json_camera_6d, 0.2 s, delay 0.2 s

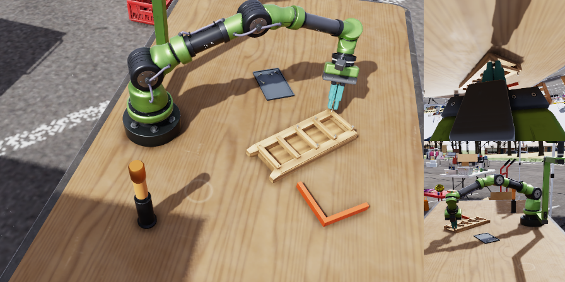R 369 -111 1240, -12 93 34, 97 18 -14, 6. Camera 888, 1 -67 -74
{"arm": {"position": [0.369, -0.111, 1.240], "rotation": [0.194, -0.314, 0.929, 0.974, 0.177, -0.144], "gripper": 0.006}}

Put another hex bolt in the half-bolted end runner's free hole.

{"arm": {"position": [0.369, -0.108, 1.243], "rotation": [0.195, -0.315, 0.929, 0.974, 0.176, -0.145], "gripper": 0.005}}
